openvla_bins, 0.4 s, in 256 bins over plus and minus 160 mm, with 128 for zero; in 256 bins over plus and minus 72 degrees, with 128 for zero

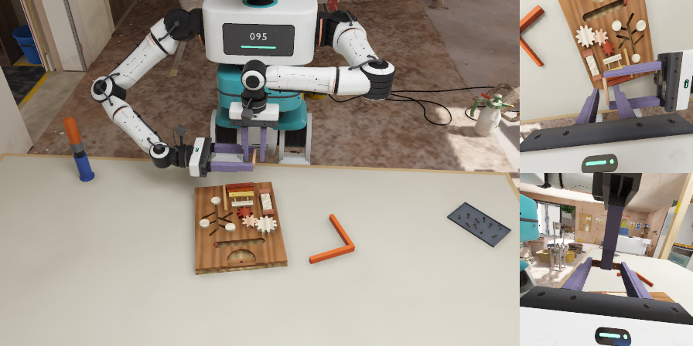R -29 -42 1301, 100 4 -4, -6 65 -76, 68. L -16 -49 1295, -1 76 65, -100 -5 4, 34. Base. Camera 975, 0 -75 -66

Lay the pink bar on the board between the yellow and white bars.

128 128 128 128 128 128 126 141 119 118 128 127 127 69 128 128 128
